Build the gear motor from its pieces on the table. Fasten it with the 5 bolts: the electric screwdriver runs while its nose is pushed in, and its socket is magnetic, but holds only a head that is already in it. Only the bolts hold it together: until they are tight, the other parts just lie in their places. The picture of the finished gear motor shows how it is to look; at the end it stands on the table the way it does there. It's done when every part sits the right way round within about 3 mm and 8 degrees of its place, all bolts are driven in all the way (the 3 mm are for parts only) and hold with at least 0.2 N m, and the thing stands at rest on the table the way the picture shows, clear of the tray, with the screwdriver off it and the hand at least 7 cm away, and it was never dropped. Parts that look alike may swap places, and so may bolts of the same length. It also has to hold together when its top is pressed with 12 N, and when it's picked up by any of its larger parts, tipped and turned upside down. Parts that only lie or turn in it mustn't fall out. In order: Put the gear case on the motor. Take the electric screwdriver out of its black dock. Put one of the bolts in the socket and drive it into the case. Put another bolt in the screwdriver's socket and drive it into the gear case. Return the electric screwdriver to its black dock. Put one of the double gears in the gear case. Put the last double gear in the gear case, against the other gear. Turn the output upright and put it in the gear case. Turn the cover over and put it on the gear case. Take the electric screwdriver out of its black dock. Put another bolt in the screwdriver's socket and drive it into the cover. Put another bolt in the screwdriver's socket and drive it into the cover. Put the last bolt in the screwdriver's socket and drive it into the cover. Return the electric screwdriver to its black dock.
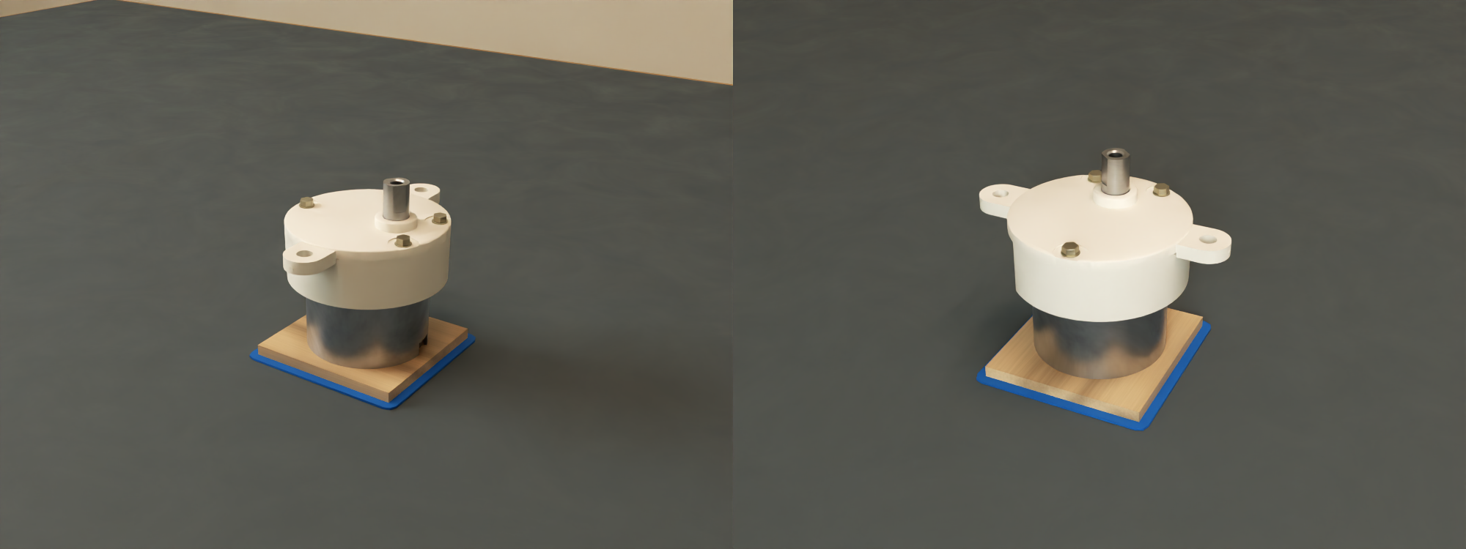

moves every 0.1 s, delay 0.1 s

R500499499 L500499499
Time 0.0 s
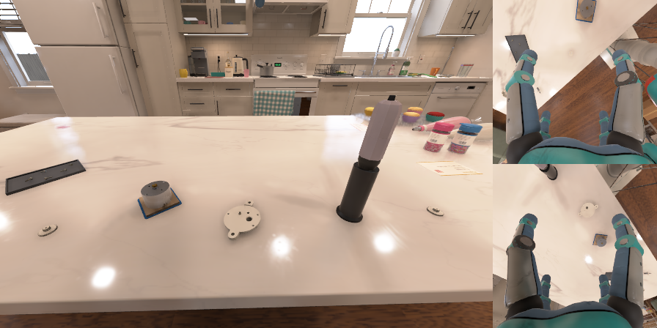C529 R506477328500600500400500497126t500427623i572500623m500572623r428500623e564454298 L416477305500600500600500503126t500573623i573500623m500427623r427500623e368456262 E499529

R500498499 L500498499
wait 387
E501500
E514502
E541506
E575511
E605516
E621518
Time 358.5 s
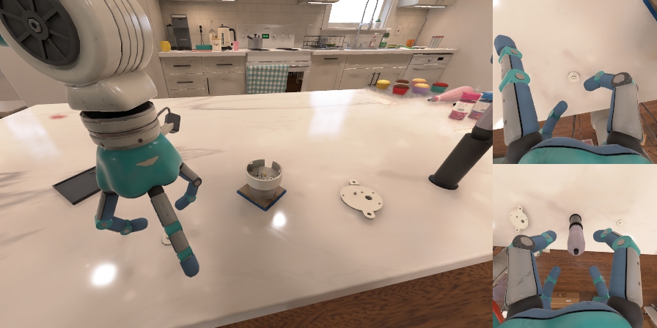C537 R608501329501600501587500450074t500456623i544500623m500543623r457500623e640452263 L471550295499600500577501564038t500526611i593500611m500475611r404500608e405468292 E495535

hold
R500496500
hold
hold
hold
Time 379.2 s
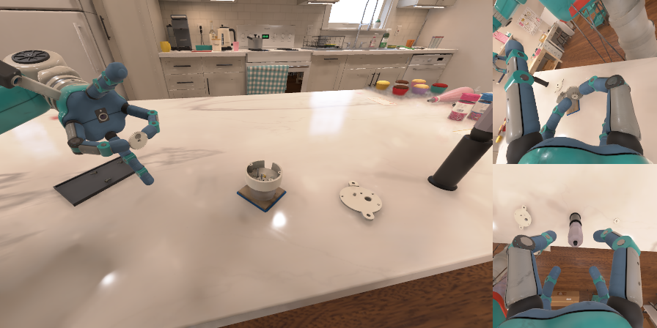C537 R609497329501600501586500450074t500456623i544500623m500543623r457500623e640451263 L465526306584526452449504414020t500517611i587500616m500484611r414500617e397522264 E495535

Lt500496497
hold
hold
hold
hold
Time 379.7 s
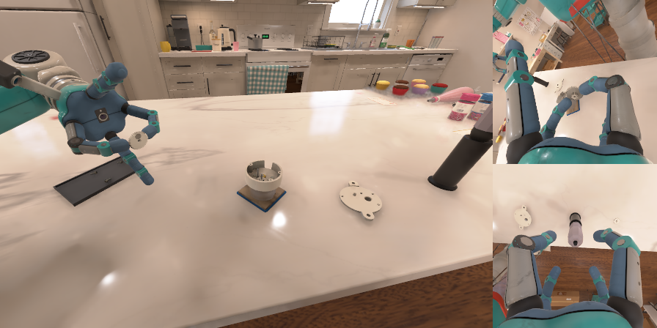C537 R609497329501600501586500450074t500456623i544500623m500543623r457500623e640451263 L465526306584526452449504414020t500517611i587500616m500484611r414500617e397522264 E495535

hold
hold
hold
hold
hold
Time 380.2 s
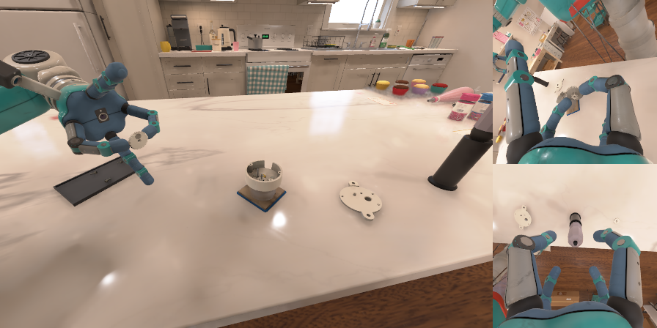C537 R609497329501600501586500450074t500456623i544500623m500543623r457500623e640451263 L465526306584526452449504414020t500517611i587500616m500484611r414500617e397522264 E495535

hold
hold
hold
hold
hold
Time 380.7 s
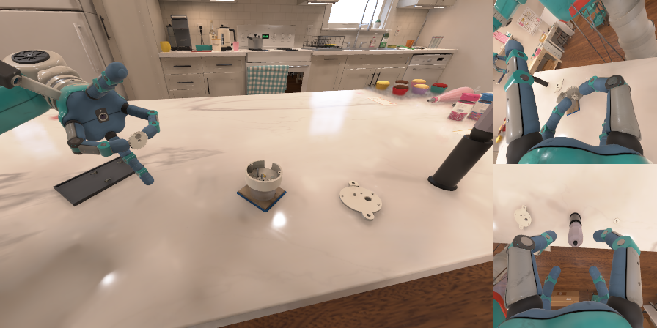C537 R609497329501600501586500450074t500456623i544500623m500543623r457500623e640451263 L465526306584526452449504414020t500517611i587500616m500484611r414500617e397522264 E495535

Lt500497498
hold
hold
hold
hold
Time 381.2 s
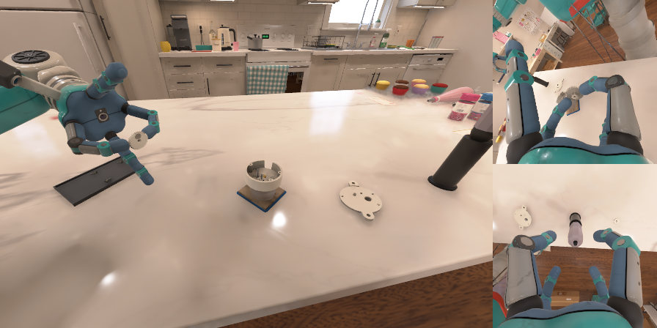C537 R609497329501600501586500450074t500456623i544500623m500543623r457500623e640451263 L465526306584526452449504414020t500517611i587500616m500484611r414500617e397522264 E495535

hold
hold
hold
hold
hold
hold
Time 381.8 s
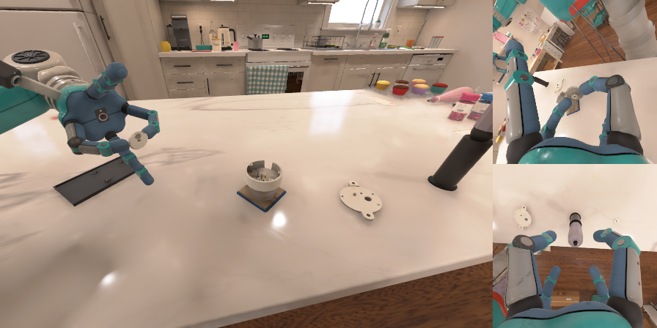C537 R609497329501600501586500450074t500456623i544500623m500543623r457500623e640451263 L465526306584526452449504414020t500517611i587500616m500484611r414500617e397522264 E495535

hold
hold
hold
hold
hold
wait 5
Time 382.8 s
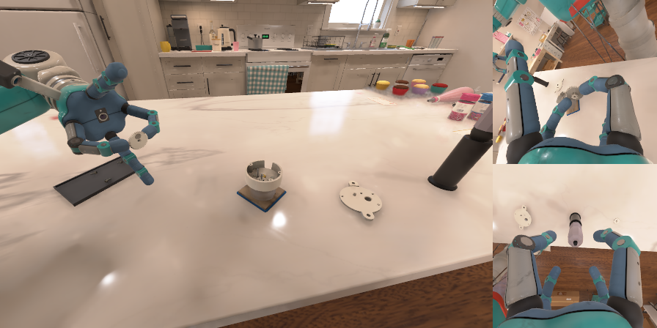C537 R609497329501600501586500450074t500456623i544500623m500543623r457500623e640451263 L465526306584526452449504414020t500517611i587500616m500484611r414500617e397522264 E495535

hold
hold
hold
hold
hold
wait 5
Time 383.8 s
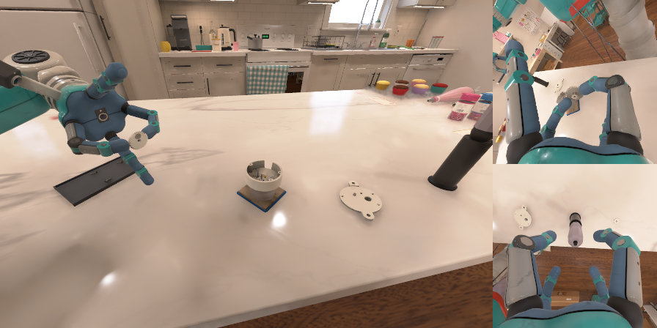C537 R609497329501600501586500450074t500456623i544500623m500543623r457500623e640451263 L465526306584526452449504414020t500517611i587500616m500484611r414500617e397522264 E495535

hold
hold
hold
hold
hold
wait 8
